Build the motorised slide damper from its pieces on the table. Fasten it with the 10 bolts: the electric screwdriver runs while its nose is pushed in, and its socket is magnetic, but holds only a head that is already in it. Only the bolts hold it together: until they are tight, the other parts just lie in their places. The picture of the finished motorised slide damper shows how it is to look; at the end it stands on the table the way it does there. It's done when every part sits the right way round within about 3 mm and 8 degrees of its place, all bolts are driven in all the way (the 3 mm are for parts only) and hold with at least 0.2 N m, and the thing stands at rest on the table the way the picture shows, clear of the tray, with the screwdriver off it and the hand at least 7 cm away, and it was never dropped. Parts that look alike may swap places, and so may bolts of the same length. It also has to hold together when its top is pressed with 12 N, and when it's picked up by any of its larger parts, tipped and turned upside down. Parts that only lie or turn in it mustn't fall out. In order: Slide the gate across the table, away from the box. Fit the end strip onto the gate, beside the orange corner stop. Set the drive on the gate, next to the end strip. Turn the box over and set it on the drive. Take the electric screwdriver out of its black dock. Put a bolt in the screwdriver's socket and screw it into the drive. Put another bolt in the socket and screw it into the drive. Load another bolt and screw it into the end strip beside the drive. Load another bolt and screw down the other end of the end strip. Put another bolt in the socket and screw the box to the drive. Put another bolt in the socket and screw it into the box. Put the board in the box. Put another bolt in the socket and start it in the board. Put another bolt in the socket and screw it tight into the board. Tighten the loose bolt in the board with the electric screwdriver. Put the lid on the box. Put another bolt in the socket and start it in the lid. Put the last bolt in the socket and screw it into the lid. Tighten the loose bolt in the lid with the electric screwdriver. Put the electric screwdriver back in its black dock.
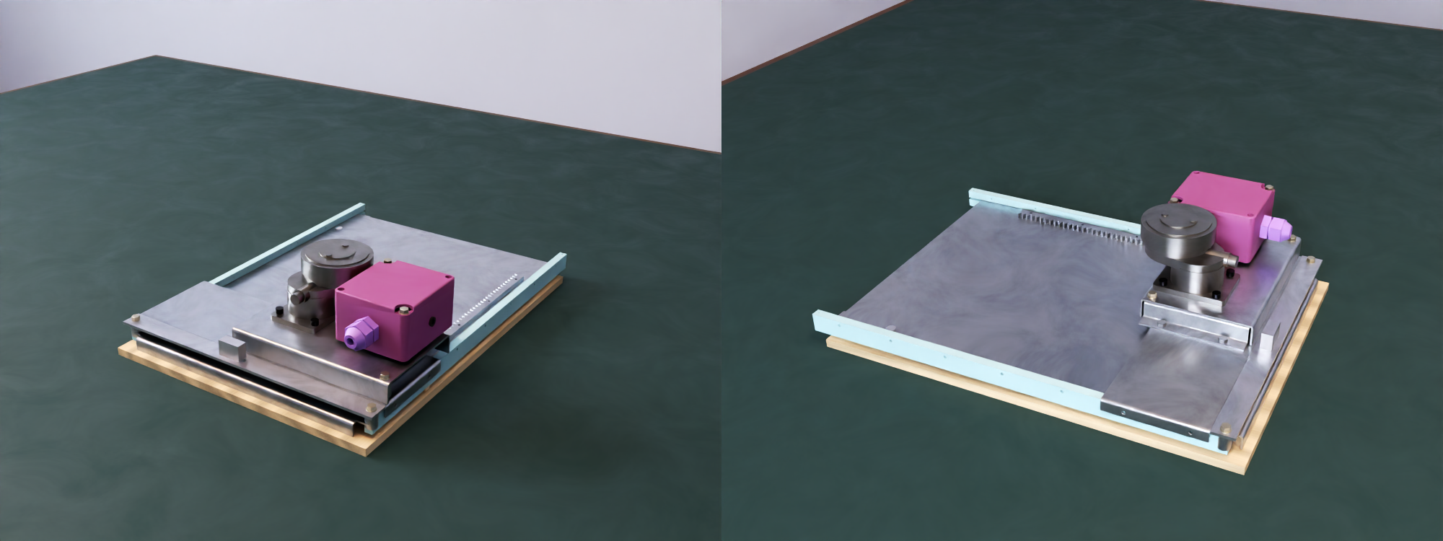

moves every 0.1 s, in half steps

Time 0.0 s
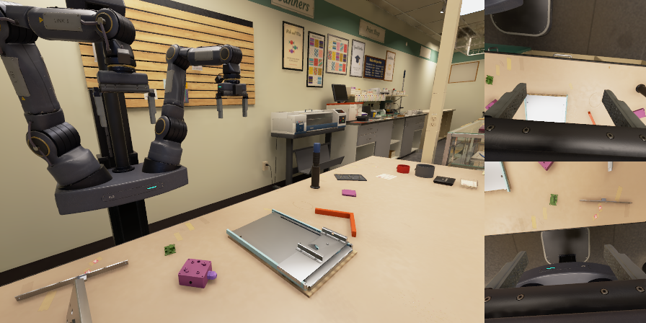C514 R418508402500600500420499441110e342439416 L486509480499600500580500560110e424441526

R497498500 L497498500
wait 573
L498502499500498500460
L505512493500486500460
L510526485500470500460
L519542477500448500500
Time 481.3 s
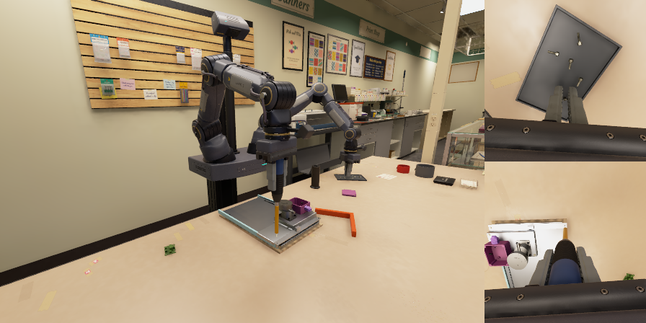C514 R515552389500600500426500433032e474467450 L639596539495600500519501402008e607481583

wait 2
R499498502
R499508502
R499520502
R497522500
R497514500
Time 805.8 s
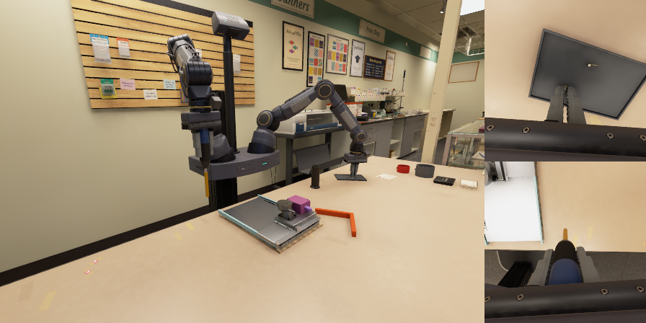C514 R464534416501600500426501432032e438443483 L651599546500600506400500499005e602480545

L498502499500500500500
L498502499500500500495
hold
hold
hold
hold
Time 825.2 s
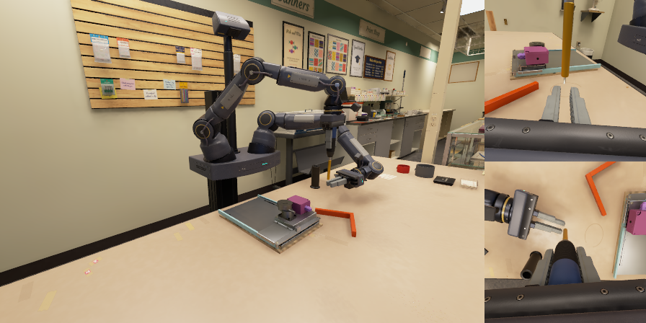C514 R582541466501600500426500432032e507464483 L584581468405516472472502596013e609520537

R456484469 L521506512497520466500
R445488463 L526508516496526458500
R444490462 L530510519497528456500
R441492463 L535508520495528455500
R441494463 L534508517495528455503
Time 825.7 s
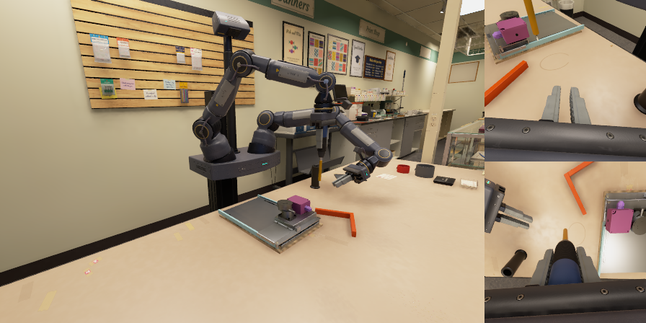C514 R569539457501600500426500432032e497457479 L592584473414550492497512599013e606511532

R439496461 L534506517497528453500
R439496461 L534508517497528453500
R441496463 L534508517497526456494
R441494463 L536508516497528456500
R441494463 L538506515495528455500
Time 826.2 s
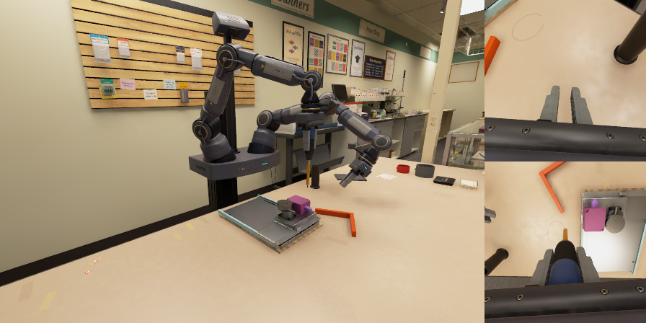C514 R553538446501600500426500432032e486453475 L602586477441580508527510596016e601498528

R442494461 L538504515494528457504e481454496
R444492462 L542502517493534458500
R447492464 L544502521491538461500
R446492466 L549504525486546465500
R446492469 L551504529484554471500
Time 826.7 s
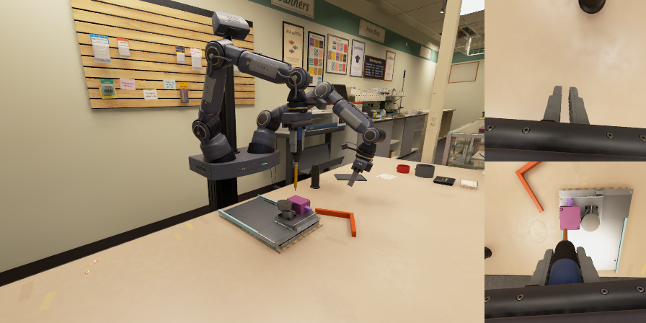C514 R539537437501600500426501432032e476450473 L614588482475596514561504579010e596486529

R451492472 L554504534482560477500
R461494475 L558502539478568479500
R476500483 L556502542477572484500
R487504491 L553502546478574487500
R494504498 L545502547479574492500
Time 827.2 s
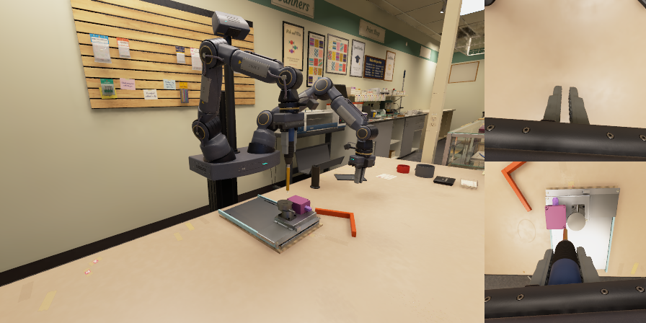C514 R532538432501600500426500432032e471449472 L629589492496600502596504527010e600479540

L542500552479578495500
L535498554480578498500
L529498555479578502500
L525500562479580505500
L523504568481582506500
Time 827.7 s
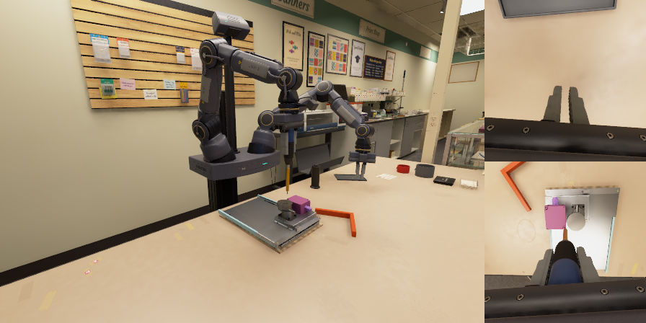C514 R532538432501600500426500432032e471449471 L637589507490599487590503457010e608481563

L519504573484580508500
L513502578487580511500e521544574
L509500580489580512500
L503498581489578512500
L500500576492572511500
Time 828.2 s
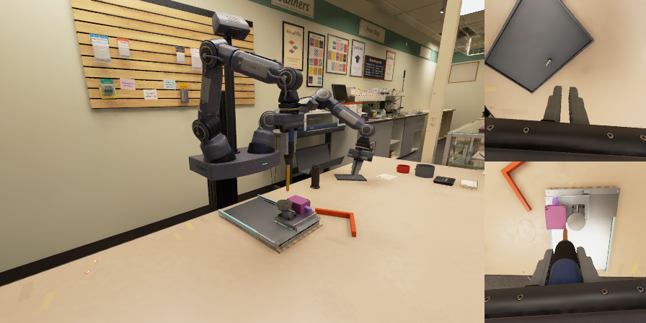C514 R533538432501600500426500432032e471449471 L641590528471595490540502408010e612490581

L500504569493562510500
L499514546495542507500
L499526522498520503500
L497524505
L497512500
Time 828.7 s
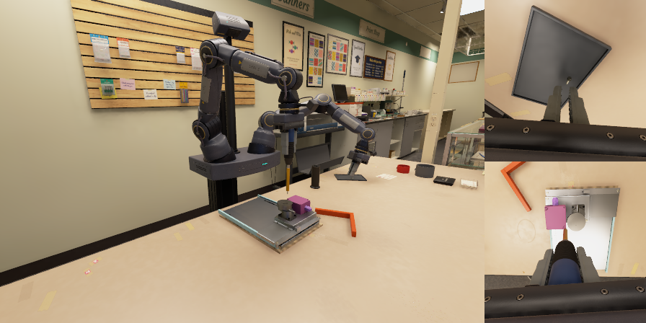C514 R533538432500600500426500432032e471449471 L641595536465593495515500401010e614497584

hold
hold
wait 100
R497506500 L498502499
R496522502 L498510499
R495528504 L498512499
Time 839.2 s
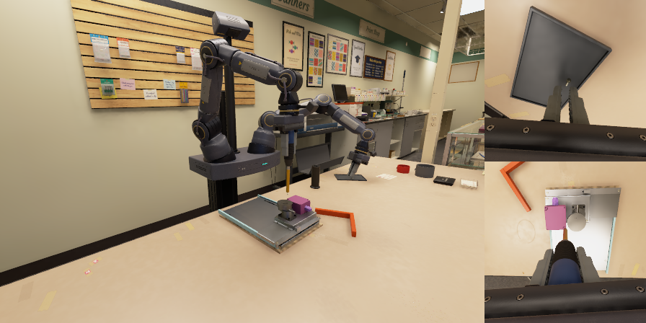C514 R532540432501600500426500432032e471450471 L641596535465593495515501401010e614497584

R497518505 L498508499
R498510503 L497504500
R498506503 L497504500
R497504500
R497502500
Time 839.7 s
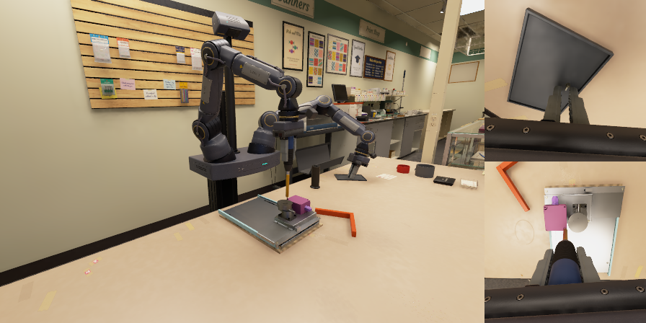C514 R532544432500600500426500432032e472450470 L641598535465593495515501401010e615499583

hold
R497498500
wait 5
R497498500
R497500500
R497502500
R497502500
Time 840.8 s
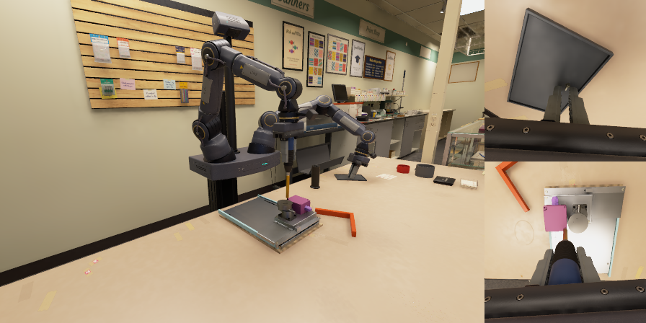C514 R533545432501600500426500432032e473451470 L641598535465594495515501401010e615499583

R497502500
hold
R496500502
hold
R499498502
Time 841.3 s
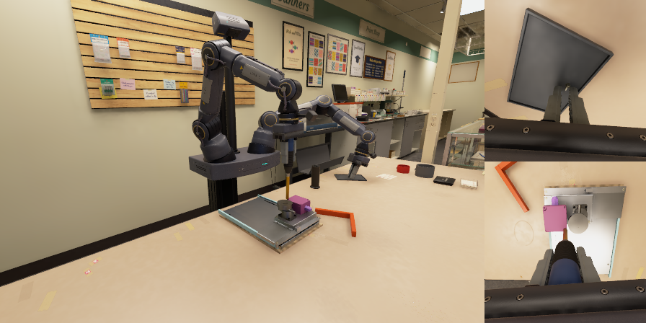C514 R532546432501600500426500432032e473451470 L641598535465594495515501401010e615499583

hold
R499500502
hold
hold
R497500500
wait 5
R497502500
R497506500
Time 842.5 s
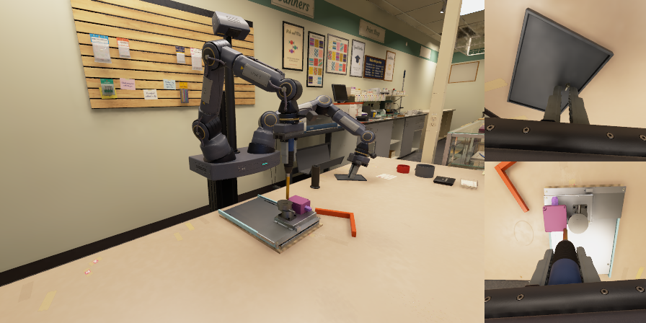C514 R533546432500600500426500432032e473451470 L641598535465594495515501401010e615499583

hold
R497506500
R497506500
hold
hold
